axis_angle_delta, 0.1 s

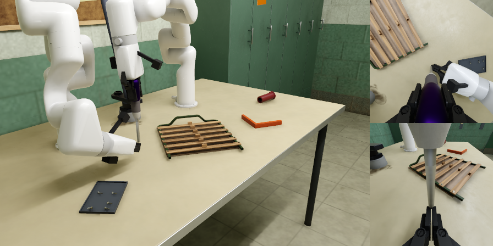R 367 -260 63, -16 88 -44, 98 17 0, 2. L 359 -234 248, 11 4 -99, 49 -87 2, 36. Camera 1127 -812 512, -64 68 -37, 73 68 -2

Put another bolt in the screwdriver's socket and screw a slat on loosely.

right position: 0.0 0.0 0.0; rotation: 0.42 0.67 -0.61 0.1; gripper: 0.0
left position: 0.0 0.0 0.1; rotation: 0.04 1.00 -0.08 0.4; gripper: 0.0
